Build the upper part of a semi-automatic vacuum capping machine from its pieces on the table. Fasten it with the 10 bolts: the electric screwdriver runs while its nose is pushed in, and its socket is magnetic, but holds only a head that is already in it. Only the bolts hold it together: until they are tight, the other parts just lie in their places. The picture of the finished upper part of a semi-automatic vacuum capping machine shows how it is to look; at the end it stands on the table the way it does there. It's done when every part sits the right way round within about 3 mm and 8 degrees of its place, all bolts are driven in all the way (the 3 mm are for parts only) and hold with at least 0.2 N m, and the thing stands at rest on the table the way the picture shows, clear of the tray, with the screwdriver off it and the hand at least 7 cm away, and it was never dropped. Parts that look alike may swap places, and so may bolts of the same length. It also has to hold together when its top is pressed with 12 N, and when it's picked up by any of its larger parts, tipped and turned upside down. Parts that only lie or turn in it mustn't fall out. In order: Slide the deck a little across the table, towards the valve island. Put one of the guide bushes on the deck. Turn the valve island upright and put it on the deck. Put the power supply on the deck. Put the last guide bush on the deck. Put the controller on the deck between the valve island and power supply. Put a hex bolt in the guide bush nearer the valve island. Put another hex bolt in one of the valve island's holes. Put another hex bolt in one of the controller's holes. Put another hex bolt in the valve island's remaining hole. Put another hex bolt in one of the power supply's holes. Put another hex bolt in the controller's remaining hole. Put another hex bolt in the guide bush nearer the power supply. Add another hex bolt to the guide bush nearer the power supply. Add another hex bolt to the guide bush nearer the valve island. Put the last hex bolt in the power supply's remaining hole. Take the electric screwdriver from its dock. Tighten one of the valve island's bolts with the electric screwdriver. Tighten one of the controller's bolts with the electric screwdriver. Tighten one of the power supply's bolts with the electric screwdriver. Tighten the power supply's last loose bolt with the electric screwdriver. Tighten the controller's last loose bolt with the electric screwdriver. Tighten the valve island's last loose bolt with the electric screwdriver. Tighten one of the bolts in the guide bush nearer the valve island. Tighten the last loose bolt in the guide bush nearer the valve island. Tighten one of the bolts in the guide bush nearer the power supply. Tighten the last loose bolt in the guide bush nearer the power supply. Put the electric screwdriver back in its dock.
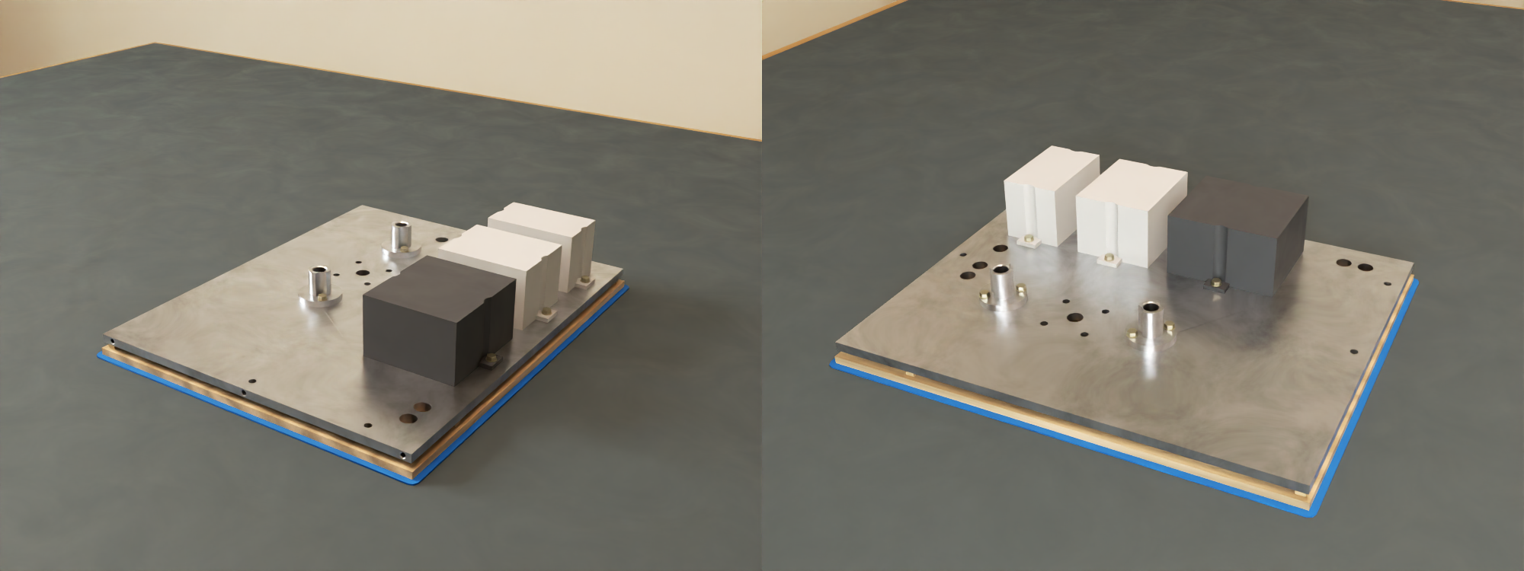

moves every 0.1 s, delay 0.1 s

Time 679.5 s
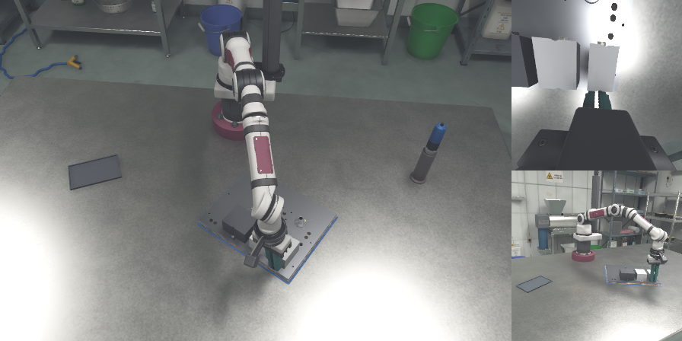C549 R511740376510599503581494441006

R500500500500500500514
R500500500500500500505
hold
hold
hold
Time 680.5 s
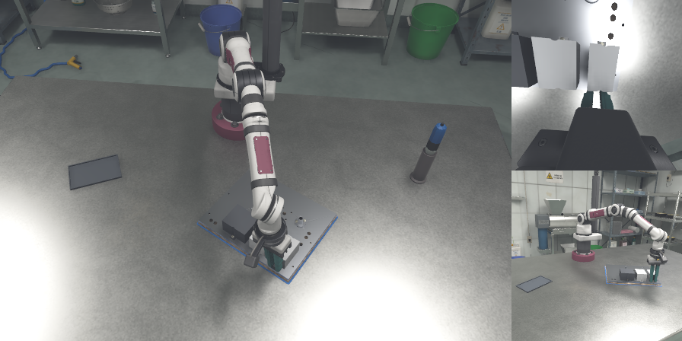C549 R511740376510599503581494441011

hold
hold
hold
hold
hold
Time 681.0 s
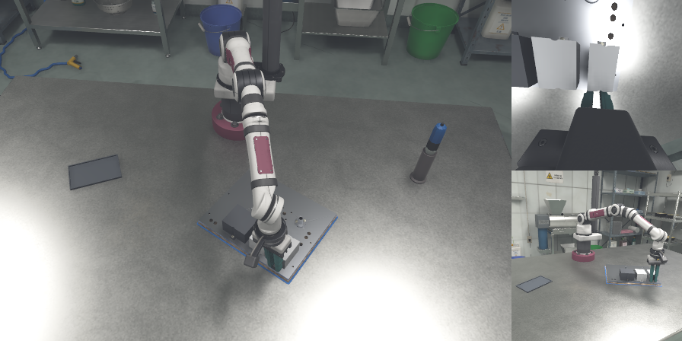C549 R511740376510599503581494441011

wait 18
R500500500500500500489
hold
hold
hold
hold
hold
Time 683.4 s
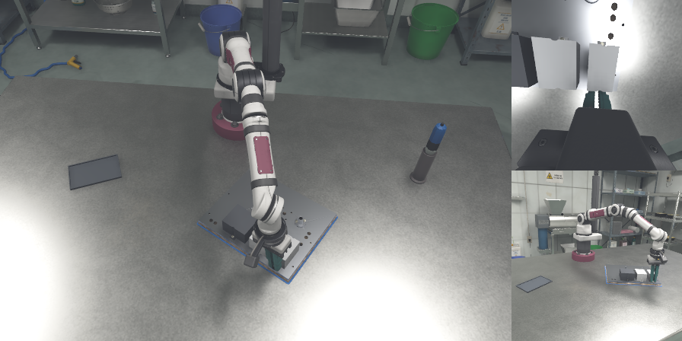C549 R511740376510599503581494441006

hold
hold
hold
hold
hold
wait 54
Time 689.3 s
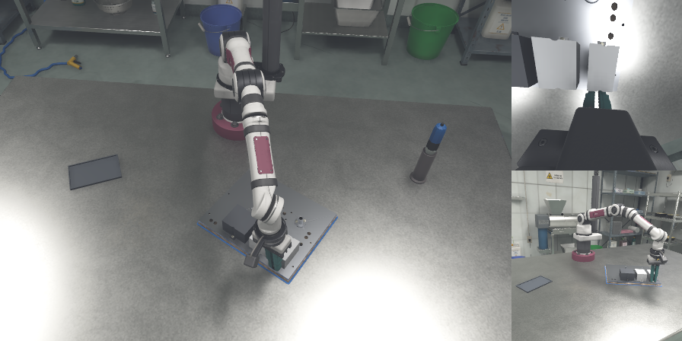C549 R511740376510599503581494441006

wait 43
R500500500500500500514
R500500500500500500505
hold
hold
hold
hold
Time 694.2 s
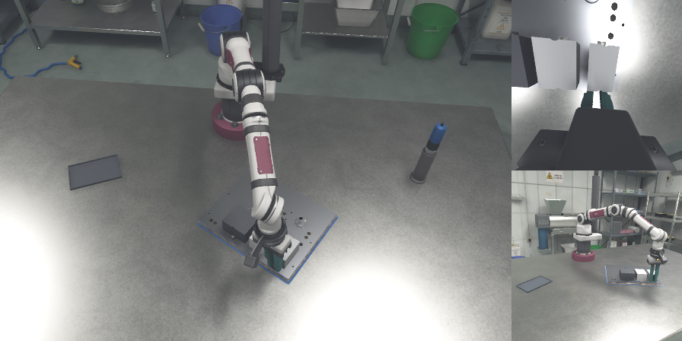C549 R511740376510599503581494441011

hold
hold
hold
hold
hold
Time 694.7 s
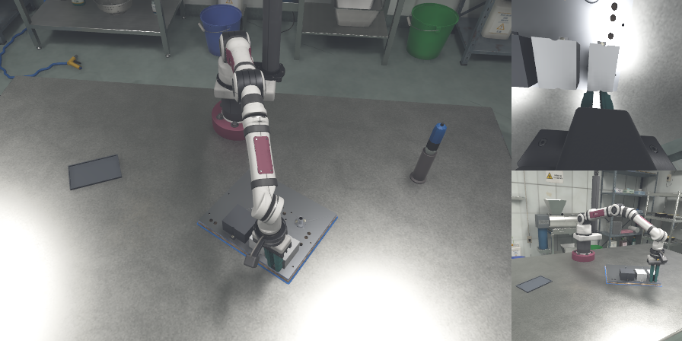C549 R511740376510599503581494441011

hold
hold
hold
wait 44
R499498499
R499495498
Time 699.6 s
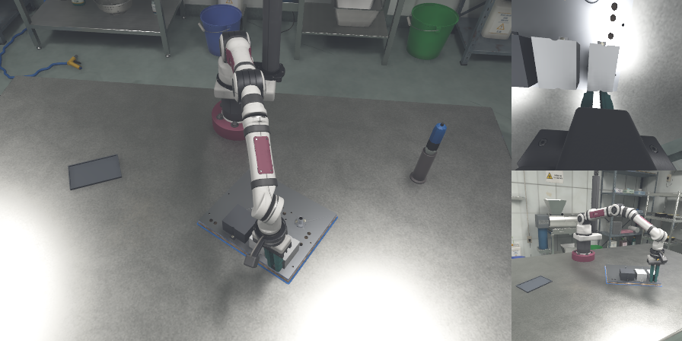C549 R511740376510599503581494441011

R498488497
R497481496
R498477497500501500500
R501476499
R504477502501502500500
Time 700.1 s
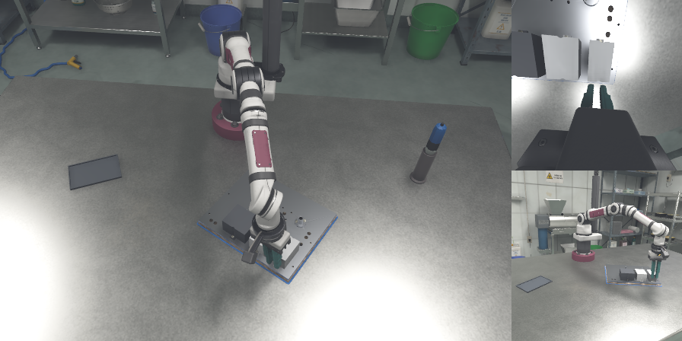C549 R510731374510599502580493441011

R508479506501504499500
R512479510501506499500
R516477515501507499500
R521474518501508498500
R527471519501510498500
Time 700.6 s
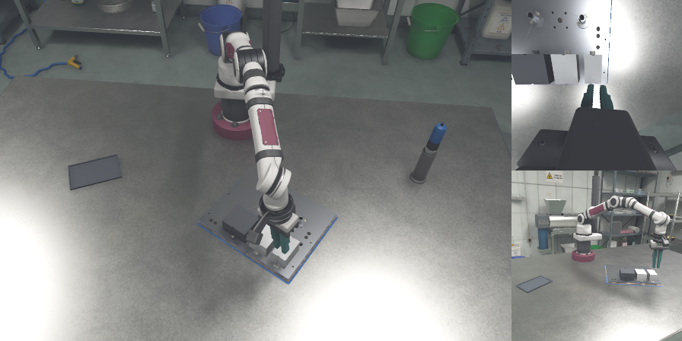C549 R517718379512599502574492433011

R530469521502512498500
R532468524502512497503
R534468526502513497500
R534470526502513497509
R534473525502513497500
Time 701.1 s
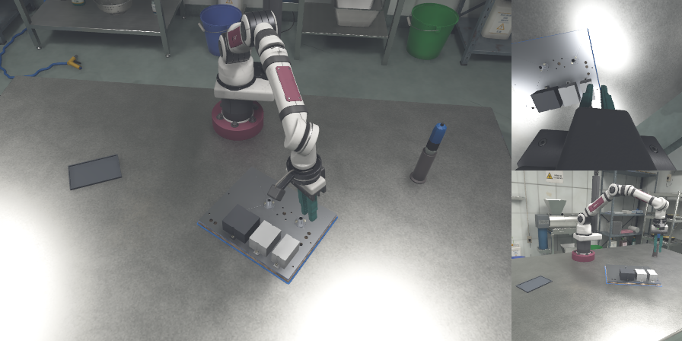C549 R534701392517599500556490418019

R535474526503514497506
R537476527503514497500
R538478529502514497507
R538480530502515496500
R539482530502515496507
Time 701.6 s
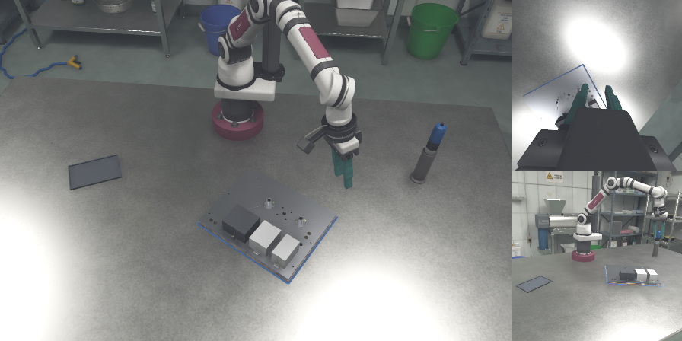C549 R553688407522598497532490406033

R540484529502515497500
R540486530502515497507
R540490531502515496500
R540492532502516496507
R541495531502516496500
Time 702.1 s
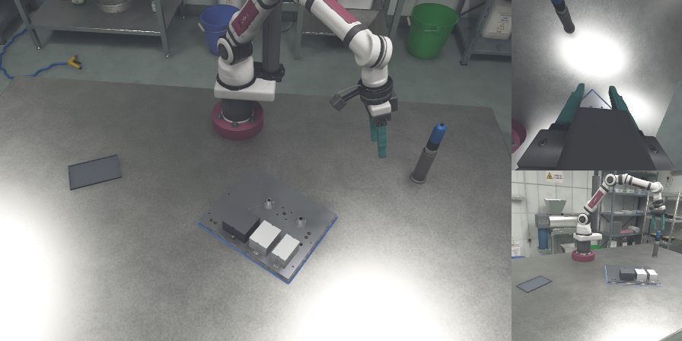C549 R574681424526596493502492400053

R541499530502516496503
R541503530502516496500
R542505531502516496500
R541507531502515496500
R539509529501514496500
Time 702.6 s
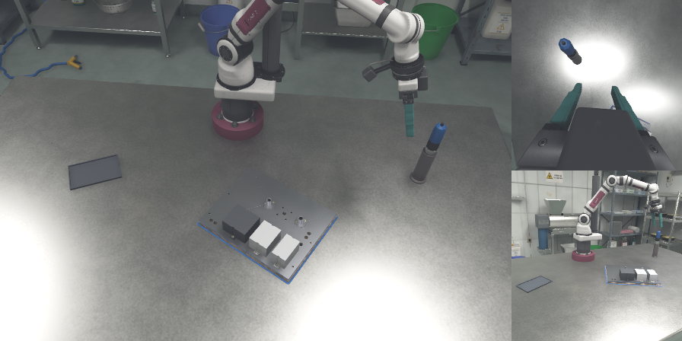C549 R598682443529595486469496405057

R535511525501513496500
R529512520502511496504
R523512515501508497500
R517512512501506498500
R514513508501505498497
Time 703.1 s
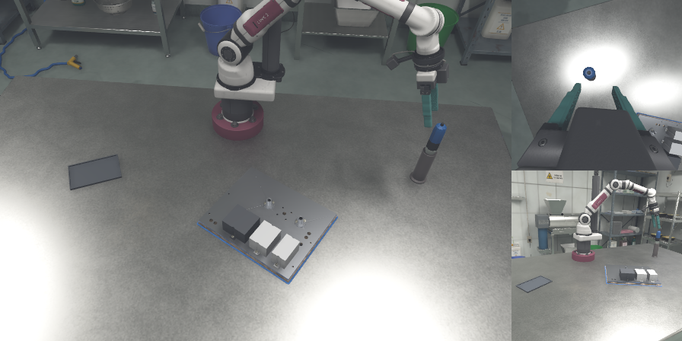C549 R611687453530594483452499412061

R511515503500503499500
R508514501
R505510499500500499500
R503506499
hold
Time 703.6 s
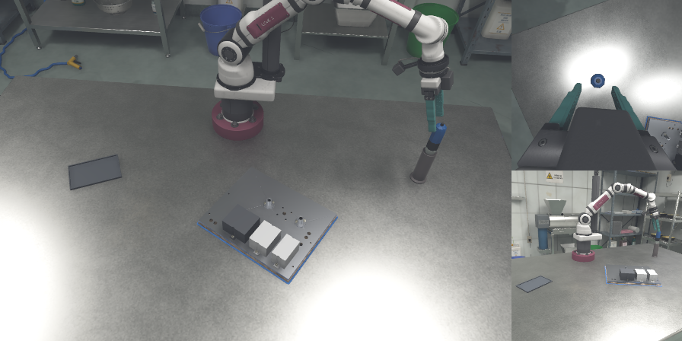C549 R616694454530594482449500414058

hold
hold
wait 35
R500502499
R501505499
R503511498500501500500
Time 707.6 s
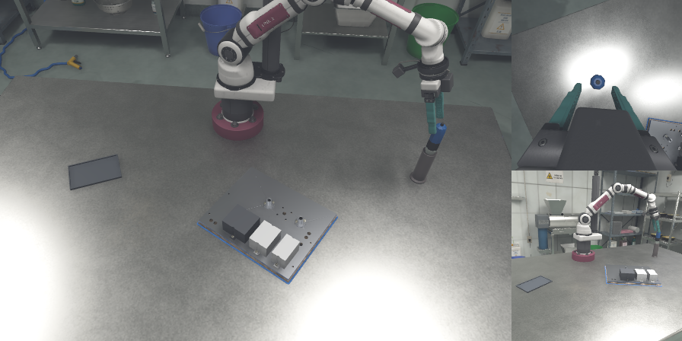C549 R617696454531593482449500414058

R505519497
R506524496500502500500
R507525496
R507523496500501500500
R505518497
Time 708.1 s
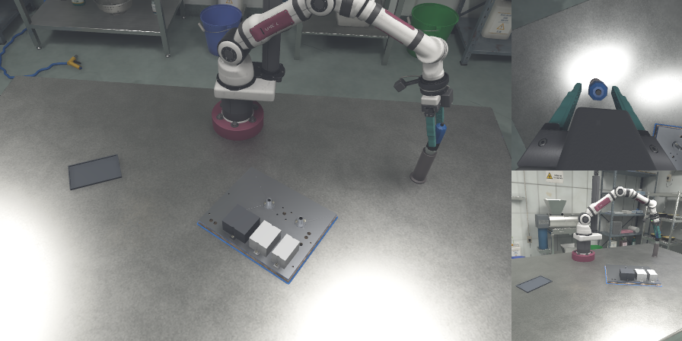C549 R620707452530594481446500416058

R503512498
R502507499
R501503499
hold
hold
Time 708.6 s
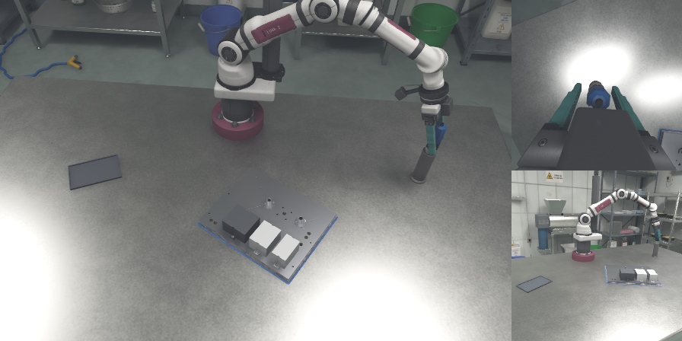C549 R621711451530594481446500416058

R500500500500500500460
R500500500500500500460
R500500500500500500460
R500500500500500500460
R500500500500500500462
hold
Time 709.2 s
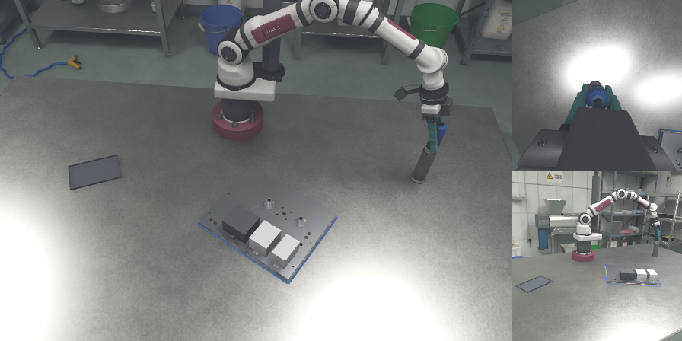C549 R621711451530594481446500416030

hold
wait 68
R501497500
R501491500
R501482500
R500472500
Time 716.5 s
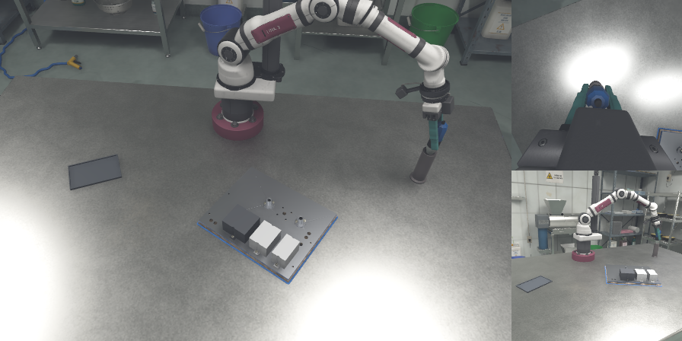C549 R621707451530594481446500416030

R500465500
R500461500
R500459499
R499459499
R494464497
